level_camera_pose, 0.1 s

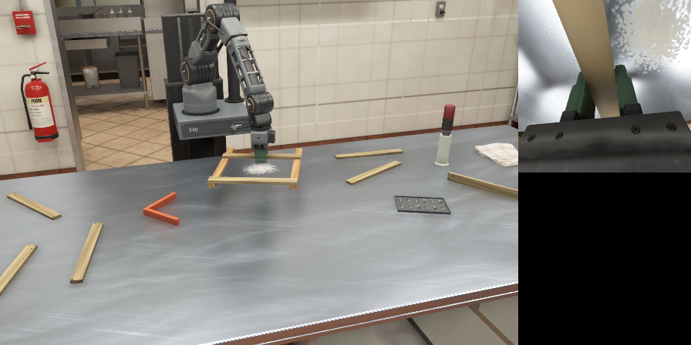R -4 563 1438, 1 100 -1, 14 1 99, 27. Base. Camera 638, -1 40 92, 100 2 0
R499641610501600499514501599027 B500500500

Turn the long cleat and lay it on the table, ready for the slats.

R500641614500600498536501593000
